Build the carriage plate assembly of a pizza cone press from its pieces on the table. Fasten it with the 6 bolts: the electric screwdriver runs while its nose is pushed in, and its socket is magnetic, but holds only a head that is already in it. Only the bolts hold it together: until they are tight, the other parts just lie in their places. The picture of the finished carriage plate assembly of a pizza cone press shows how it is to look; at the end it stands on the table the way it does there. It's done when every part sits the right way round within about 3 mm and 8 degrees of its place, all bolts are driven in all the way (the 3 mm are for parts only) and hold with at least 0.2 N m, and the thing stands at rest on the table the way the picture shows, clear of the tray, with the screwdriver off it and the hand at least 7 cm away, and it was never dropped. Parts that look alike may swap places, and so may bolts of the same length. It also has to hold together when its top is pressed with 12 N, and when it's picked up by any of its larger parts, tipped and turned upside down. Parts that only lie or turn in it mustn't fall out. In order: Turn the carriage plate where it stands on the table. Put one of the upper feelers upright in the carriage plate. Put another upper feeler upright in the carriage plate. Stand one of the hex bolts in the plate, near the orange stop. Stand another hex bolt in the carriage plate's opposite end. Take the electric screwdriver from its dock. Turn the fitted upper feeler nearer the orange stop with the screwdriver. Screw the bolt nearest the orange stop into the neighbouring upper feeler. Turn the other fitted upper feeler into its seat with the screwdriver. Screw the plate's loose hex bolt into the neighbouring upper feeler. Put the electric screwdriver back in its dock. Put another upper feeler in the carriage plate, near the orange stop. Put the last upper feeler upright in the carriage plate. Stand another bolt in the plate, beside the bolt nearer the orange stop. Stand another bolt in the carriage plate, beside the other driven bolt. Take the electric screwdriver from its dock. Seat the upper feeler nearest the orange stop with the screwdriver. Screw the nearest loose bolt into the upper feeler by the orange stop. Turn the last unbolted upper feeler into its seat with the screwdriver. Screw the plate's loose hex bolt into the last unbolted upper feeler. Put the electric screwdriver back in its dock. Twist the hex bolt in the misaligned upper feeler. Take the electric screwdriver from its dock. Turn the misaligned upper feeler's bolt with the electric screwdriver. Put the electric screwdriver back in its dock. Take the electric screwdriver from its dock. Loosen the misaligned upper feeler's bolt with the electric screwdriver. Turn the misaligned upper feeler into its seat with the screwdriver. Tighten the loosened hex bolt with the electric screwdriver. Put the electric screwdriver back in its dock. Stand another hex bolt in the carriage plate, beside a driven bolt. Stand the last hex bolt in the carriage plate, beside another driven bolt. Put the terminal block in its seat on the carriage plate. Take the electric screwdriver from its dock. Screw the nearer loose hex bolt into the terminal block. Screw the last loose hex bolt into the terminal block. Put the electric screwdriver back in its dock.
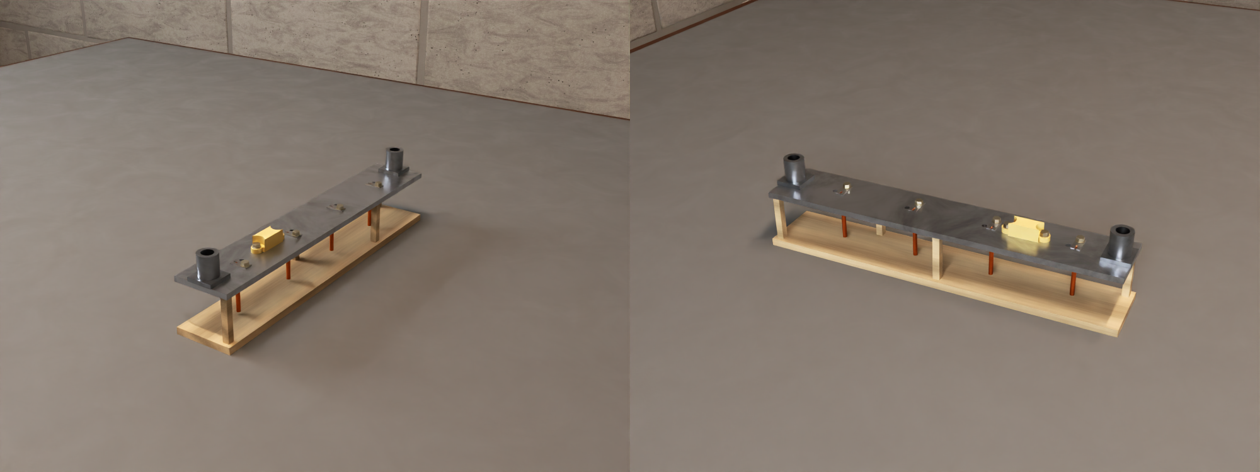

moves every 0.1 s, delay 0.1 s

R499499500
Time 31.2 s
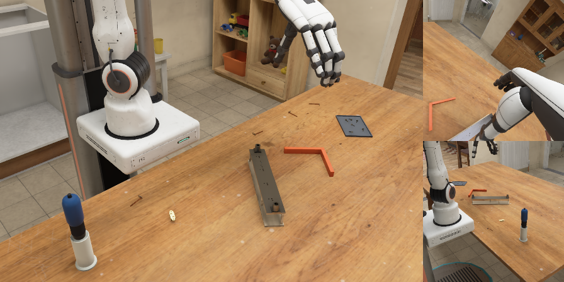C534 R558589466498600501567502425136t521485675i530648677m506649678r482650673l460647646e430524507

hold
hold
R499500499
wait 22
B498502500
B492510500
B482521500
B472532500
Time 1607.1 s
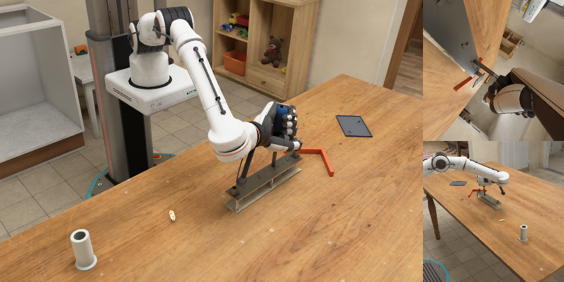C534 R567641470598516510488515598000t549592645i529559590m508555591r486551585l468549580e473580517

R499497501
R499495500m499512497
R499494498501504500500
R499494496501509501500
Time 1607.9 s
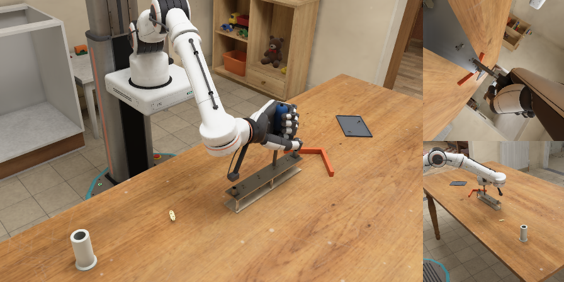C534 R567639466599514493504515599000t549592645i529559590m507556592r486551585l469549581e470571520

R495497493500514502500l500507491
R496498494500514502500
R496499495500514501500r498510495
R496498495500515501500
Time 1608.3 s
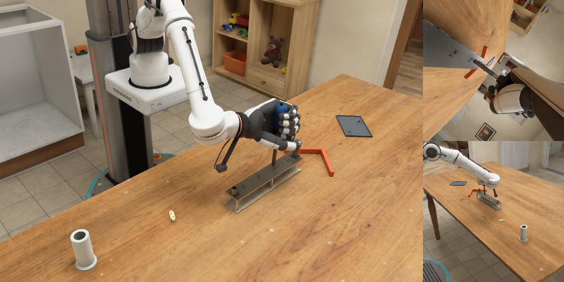C534 R566639461595515472526515595000t549592645i529559590m507556592r486551585l468549581e467561526

R495498495501515502500
R495498495501514501500
R494498495501514501500l500507490
R494499495501514501500m500511496
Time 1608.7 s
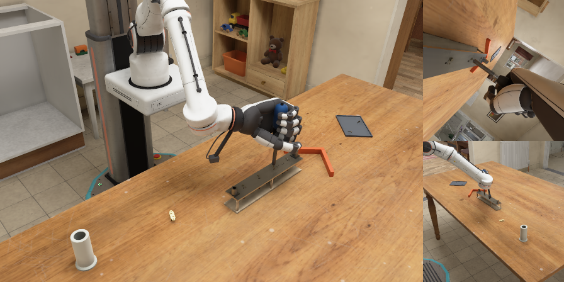C534 R564639457586515452546515587000t549592645i529559590m507555592r486551585l468549581e465553531

R493498496500514501500i500501495
R493498496500515501500r499510496
R492498496501515501500l501507490
R492499496501514501500
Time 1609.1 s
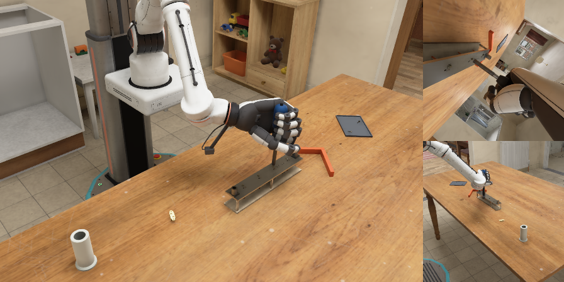C534 R562639454576515436562515577000t549592645i529559590m508555591r486551584l468549581e464547537

R493498496501514501500
R493498497501514501500
R492497499500515500500
R492497500500515500500l500507491
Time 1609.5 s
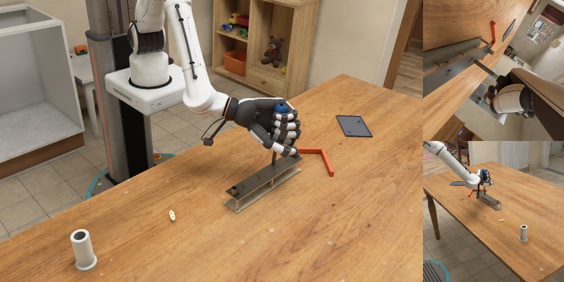C534 R557639450558516420579515560000t549592645i529559590m508555591r486551584l469549580e464543543

R492498500501514501500
R492498499501514501500i500501496
R491498499501515500500
R492498499501515500500
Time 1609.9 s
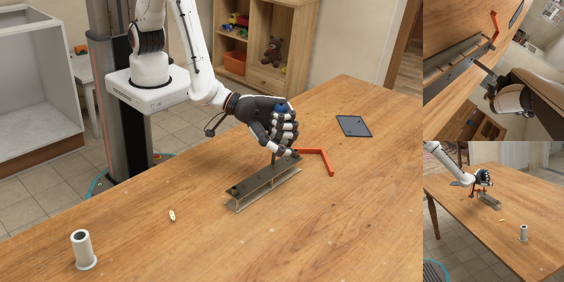C534 R553639449539516409590515541000t549592645i529559590m508555591r486551584l468548580e465539549

R492498500501515500500m499512497
R492497501500515500500
R493498501500514500500
R493499501501514500500
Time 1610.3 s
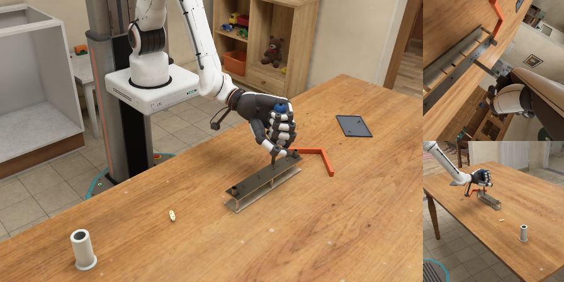C534 R549639448520517404596515523000t549592645i529560590m508555591r486551584l468548580e467537554

R493498501500515500500
R493496502500515500500
R493497503500515500500
R492497503500515500500
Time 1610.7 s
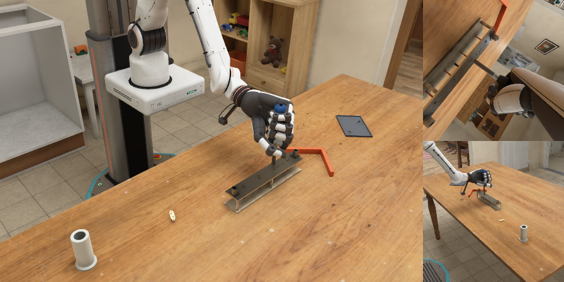C534 R544639448496517401599515499000t549592645i529560590m508555591r486551584l468548580e470536558

R493497504500515500500m498511497r498511496
R494496504500515499500
R494497503500515499500
R493498503501515500500
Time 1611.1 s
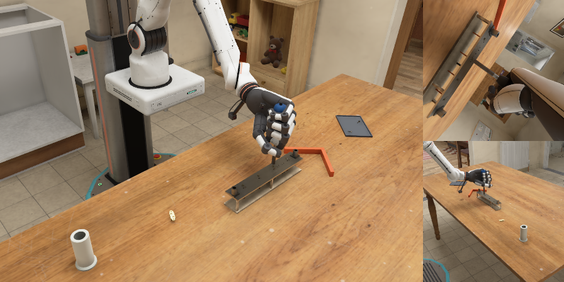C534 R540639449475517405596515478000t549592645i529560590m507555591r486551585l468548580e475537561

R493498504501515500500
R493498505500515500500i499500495
R493498505500515500500
R494498506500515500500m500511497
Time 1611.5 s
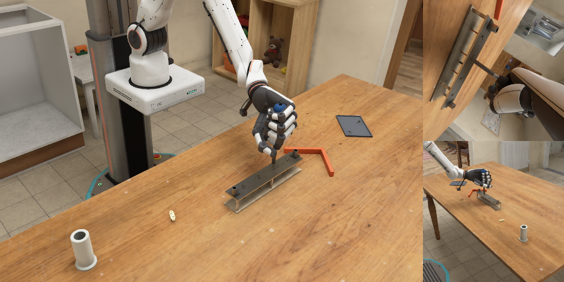C534 R536639450458518411590515460000t549592645i529560590m507555591r486551585l468548580e479539562

R495497506500515500500
R495498506500515500500
R495498506500515499500
R495497506499515499500
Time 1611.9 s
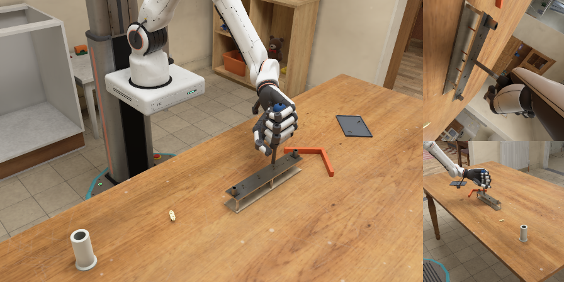C534 R532639453439517422579516441000t549592645i529559590m508555591r486551585l468548580e485542562

R496497507499515500500i500501495r499511496
R497497506500515500500
R497497506500515500500
R497497506500515500500
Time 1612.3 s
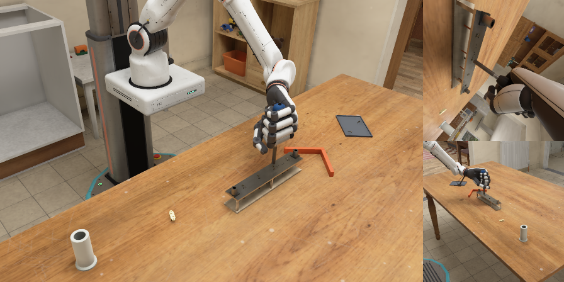C534 R529639457422518440563515424000t549592645i529559590m508555591r486551585l468548580e491546561

R497498507500515500500
R497498507500515500500
R497498507499515500500
R498497508499515499500
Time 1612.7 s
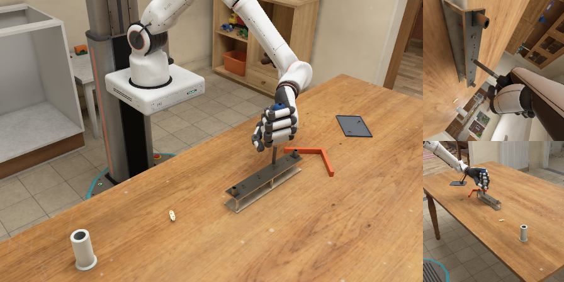C534 R527639461411517458544516412000t549592645i529559590m508555591r486551584l468548580e497552559

R499498508500515499500
R500498507500515500500
R500498507500515500500
R500498507500514500500
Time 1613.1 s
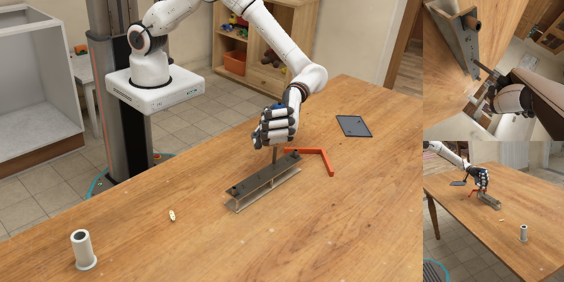C534 R525639465404518479524516404000t549592645i529559590m508555591r486551584l468548580e502560556

R500497506499511500500
R500498503499508500500l501508492
R499498501
hold
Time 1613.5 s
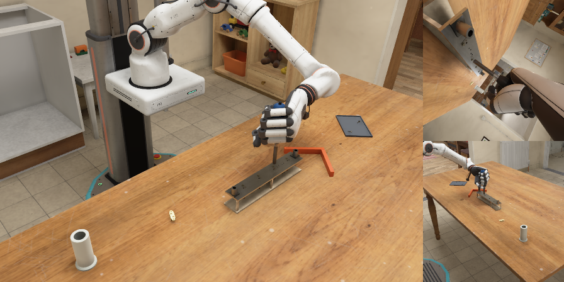C534 R525639469402518494509516402000t549592645i529559590m508555591r486551585l468548580e506567554

R499498500500501500500
R499498500
Rl500507491
hold
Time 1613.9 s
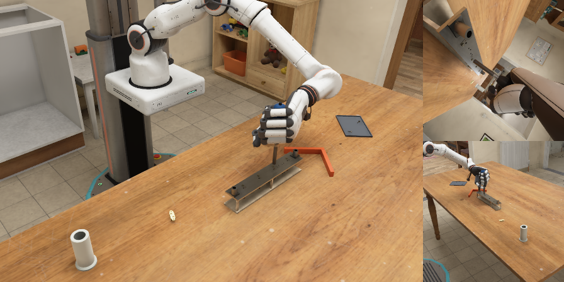C534 R525639469401517496506516401000t549592645i529559590m508555592r486551585l469549581e506568553

Ri499501495r498511496
hold
hold
hold
Rm499511496
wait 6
Ri500501495l501507490
hold
hold
hold
hold
R499500500
R498501499l500507491
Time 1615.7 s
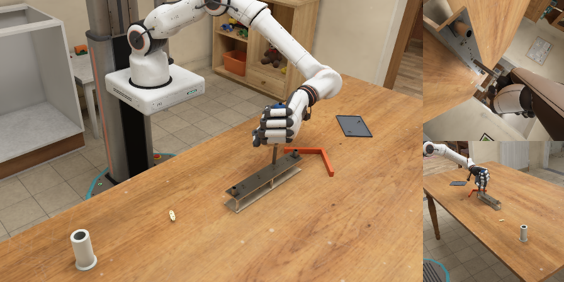C534 R525639469401517496506516401000t549592645i529559590m508555591r486551585l468549580e506568553

R497502498
hold
R499501499
R499500500
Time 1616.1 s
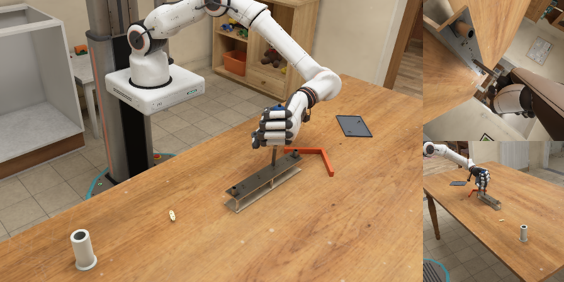C534 R525640468401517496506516401000t549592645i529559590m508555591r486551585l468549580e506568553

hold
hold
hold
R499498500500501499500
R499499501
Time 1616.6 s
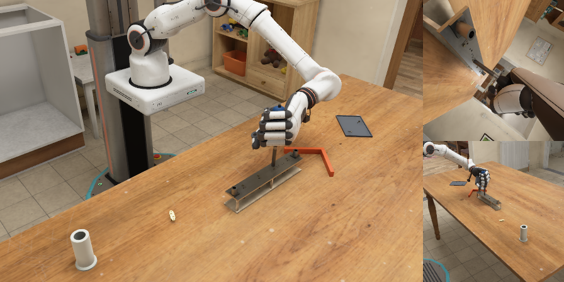C534 R525640468401517496506516401000t549592645i529559590m508555591r486551585l468549580e506569553

hold
hold
R499499500
R499500500
R499500500
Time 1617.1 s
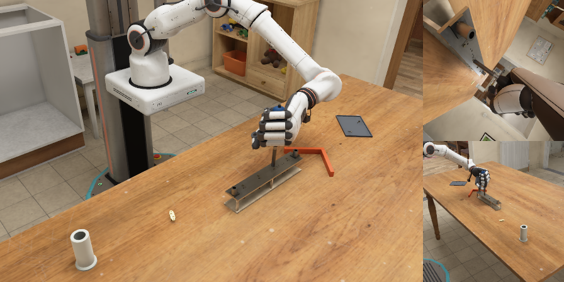C534 R525640468401517497505516401000t549592645i529559590m508555591r486551585l468549580e507569553

R499500500
hold
R499499501r499511496
hold
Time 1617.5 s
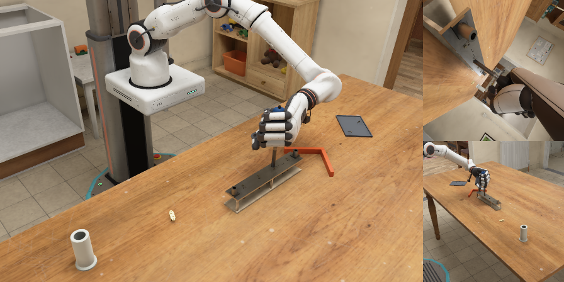C534 R525641468401517497506516401000t549592645i529559590m508555591r486551585l468549580e507569552

R498499501
R498500500m500512497
Rl501507490
hold
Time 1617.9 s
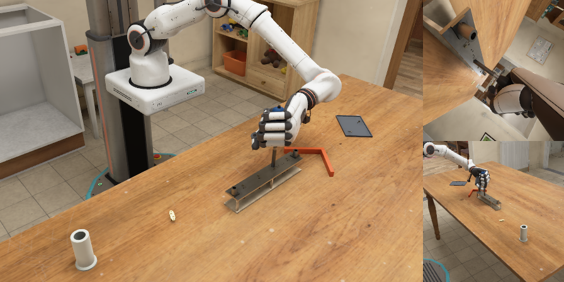C534 R525641469401517497505516401000t549592645i529559590m508555591r486551585l468549580e507569553

R499500499
hold
R499500500
R499499500500499500500
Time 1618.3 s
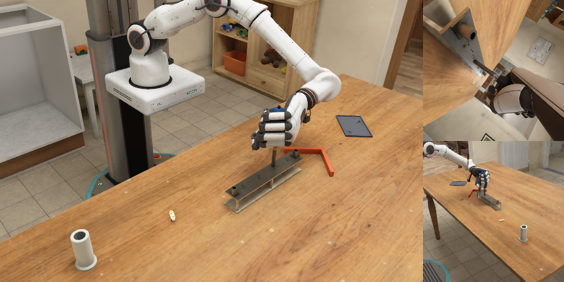C534 R525641468402517497506516401000t549592645i529559590m508555592r487551585l468548580e507569552

R499499498500497500500r498510496l501507491
R499499497500494500500
R499499497499493500500
R499498497499493500500m499511496
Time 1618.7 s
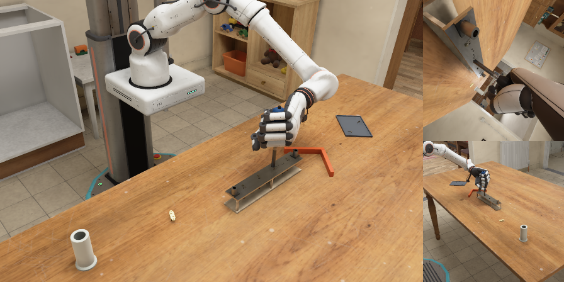C534 R525641467402517491512516402000t549592645i529559590m508555592r486551585l469548580e506567553

R499499496500493500500l500507491
R499499496500493500500
R498499497500493499500i500500496
R498499498500495499500
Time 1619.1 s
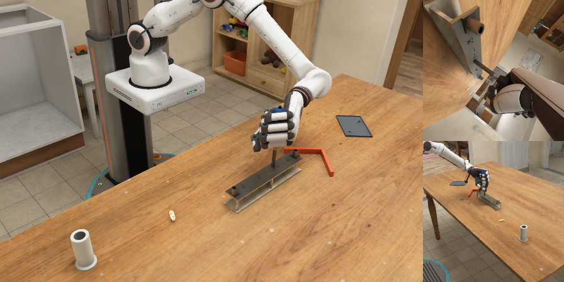C534 R525641465403516482521516404000t549592645i529559590m508555591r486551584l468548580e504563555

R499499499m499511497
R499499500500499500500
hold
hold
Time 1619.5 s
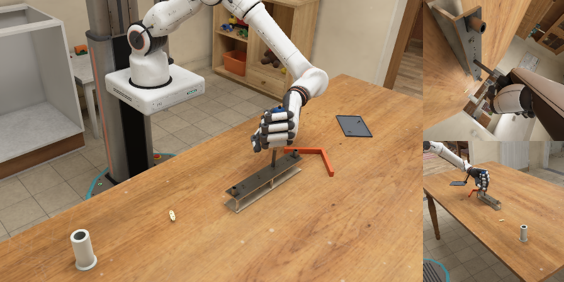C534 R525641464404517477525516405000t549592645i529559590m508555591r486551585l468548580e503561556

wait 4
Rm498512497
hold
Ri499501495l501508492
hold
hold
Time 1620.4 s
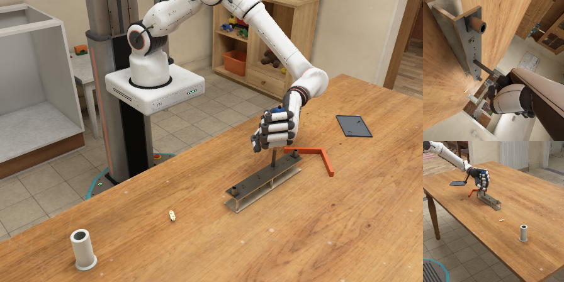C534 R525641464404517477525516405000t549592645i529559590m507555592r486551585l468549581e503561556

Rm500511496
R499499499500497499500l500507491
R500499496499490499500r499511496
R500498493499485499500
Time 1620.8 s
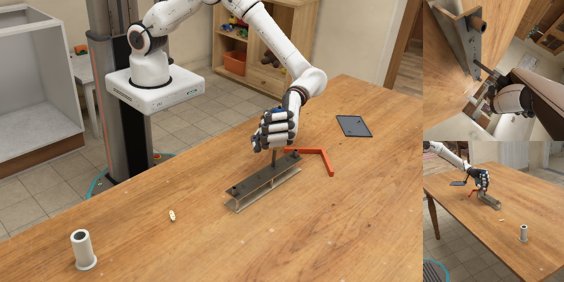C534 R525641463405517474529516405000t549592645i529559590m508555592r486551585l468549581e502560556

R501499492500483499500
R501499492500483499500
R502499492500483498500
R502499492500483498500
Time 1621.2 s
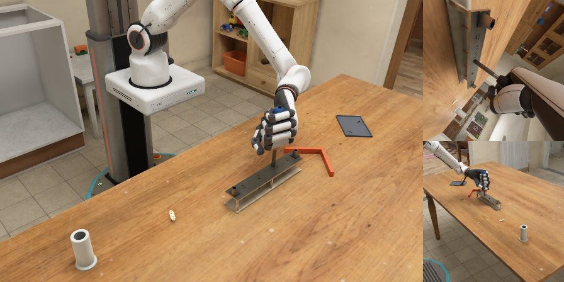C534 R527641459414516451551515415000t549592645i529559590m508555592r486551585l468549581e497553559

R503499492501483499500
R503499492501483499500
R504499492500483498500i500501495l501507490
R504499493500482498500
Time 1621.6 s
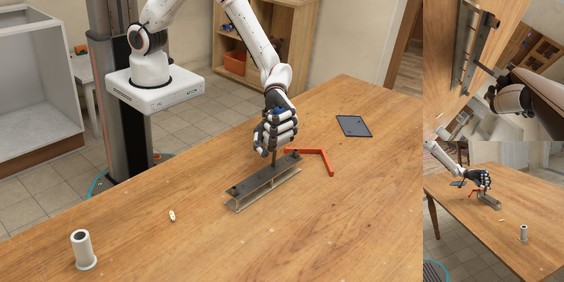C534 R530641454429516432570515431000t549592645i529559590m508555592r486551585l468549581e490546561

R505499493501482499500
R506499494501483499500
R506499494501483499500
R506499495501483499500
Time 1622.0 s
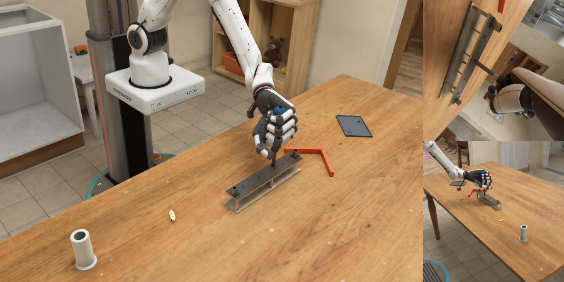C534 R535641451449516415586515451000t549592645i529559590m508555592r486551585l468549580e484541561

R506499495501483498500l500507491
R507499495501483498500
R507498496501483499500r498510495
R508499497501483499500
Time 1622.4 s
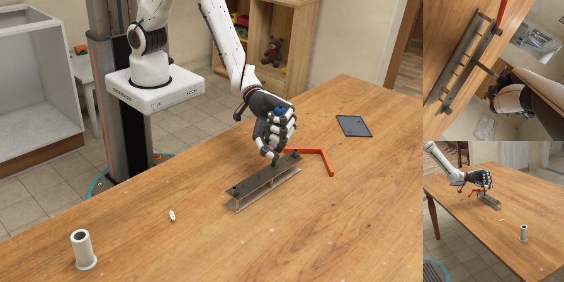C534 R539641449472516405595515474000t549592645i529559590m508555592r486551585l468548580e477539560

R508499497501483499500
R508499498501482499500
R508499498501483499500
R507499499501486499500
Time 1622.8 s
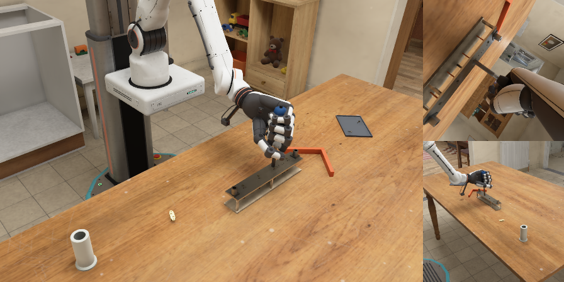C534 R544641448493516401599515496000t549592645i529559590m508555591r486551584l468548580e472538557

R503499500501492499500r499511496
R500499500
hold
hold
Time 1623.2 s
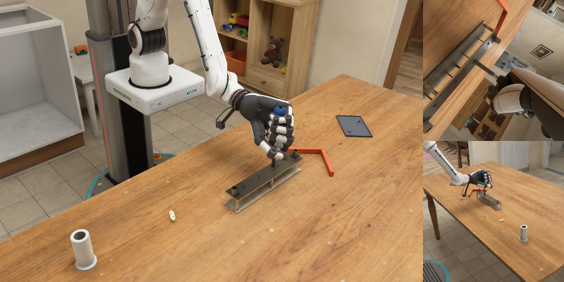C534 R546641447506516401599515509000t549592645i529559590m508555591r487551584l468548580e470538555

R500499501501499500500
R504498501501493500500
R508498500500486501500
R509498500501482500500
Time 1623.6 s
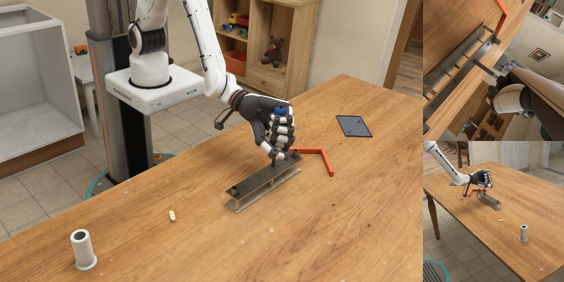C534 R548641447513516402598515516000t549592645i529559590m508555591r487551584l468548580e469538554

R509499501501482500500i500501496
R509499502501482500500
R509499502501482500500
R508499503501482499500r498511496
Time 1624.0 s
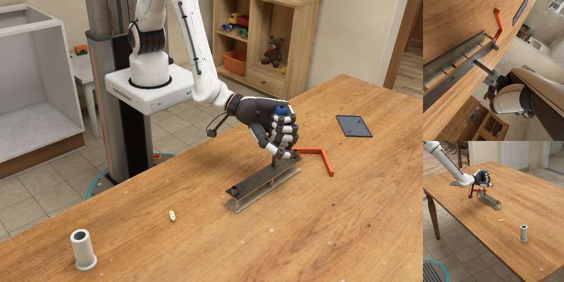C534 R554641449538516409590516541000t549592645i529560590m508555591r487551584l468548580e466540549

R508499504501482499500
R509499504501482500500
R509499504501482500500
R508499505500482500500
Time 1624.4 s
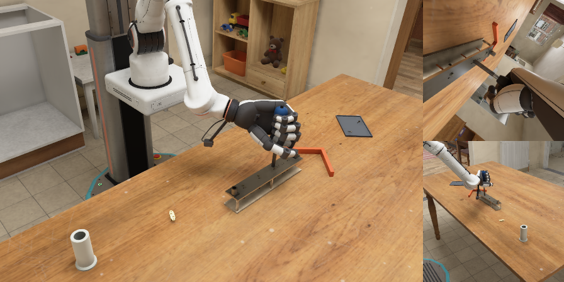C534 R558641451559516421578516561000t549592645i529559590m508555591r486551584l468548580e464544542

R507498506500482500500
R507499506500483500500
R507499507500483499500
R506498507500482500500
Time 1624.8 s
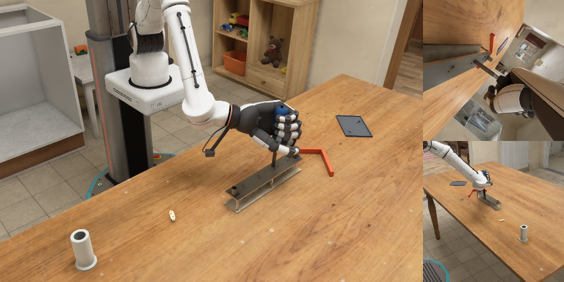C534 R563641455579516441557516581000t549592645i529559590m508555591r486551584l468548580e464549535

R506498508500482500500
R506498508500482499500l501508491
R505498508500482500500
R505499509500482500500r498511497
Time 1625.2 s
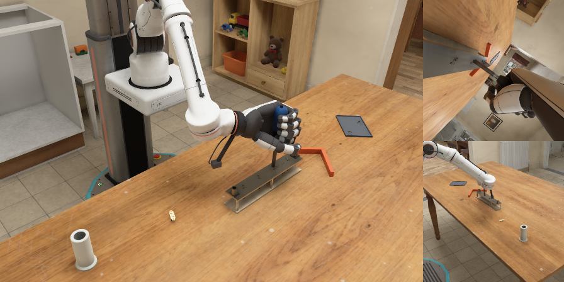C534 R565641460592516465533516593000t549592645i529560590m508555591r486551584l469549580e466558528

R504499509500483499500i499500495
R503498510500482500500
R503498510500482500500
R503498510500483500500l500507491
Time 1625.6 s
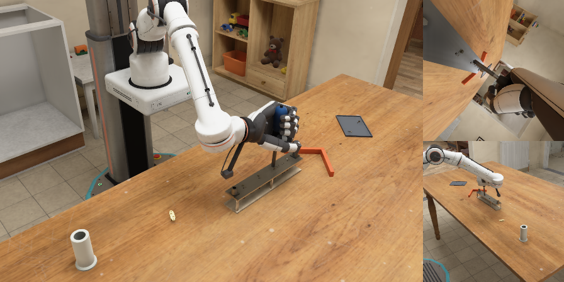C534 R567641466598516491507516599000t549592645i529559590m508555592r486551585l469549581e469568522

R502498510499484500500
R501499507499489500500
hold
R500498501500499499500
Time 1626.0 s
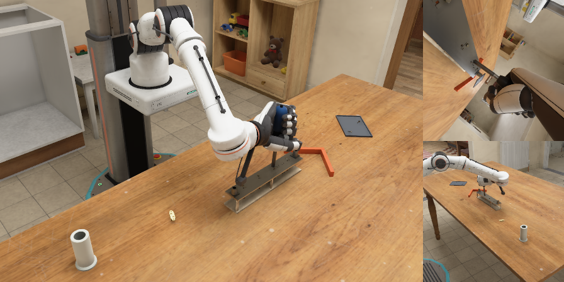C534 R567641470598516510488516598000t549592645i529559590m508555591r486551585l468549581e473579517

Rr498511496
hold
hold
hold
hold
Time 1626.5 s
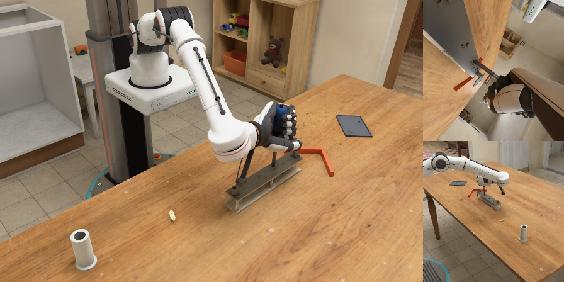C534 R567641470598516510488516598000t549592645i529559590m508555591r486551585l468549581e473580517

Rr499510496
hold
hold
hold
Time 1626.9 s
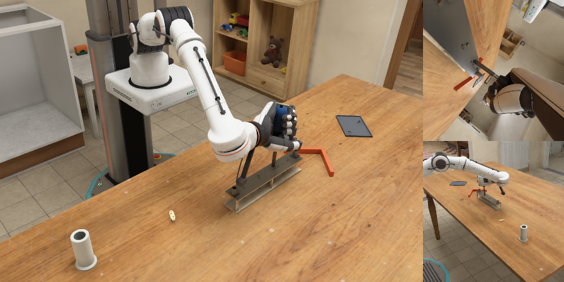C534 R567641470598516510488516598000t549592645i529559590m508555591r486551585l468549581e473580517

hold
Ri500501495
hold
hold
hold
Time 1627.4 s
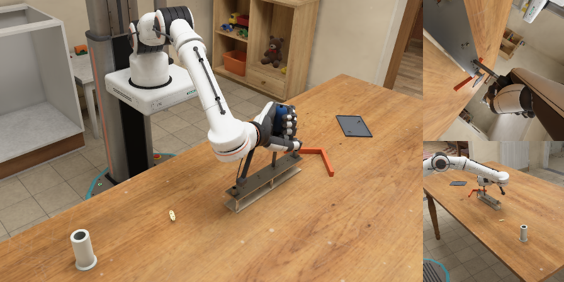C534 R567641470598515510488516598000t549592645i529559590m508555591r486551585l468549581e473580517

hold
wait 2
R499498501
R499496501500501500500
R499494499500503500500
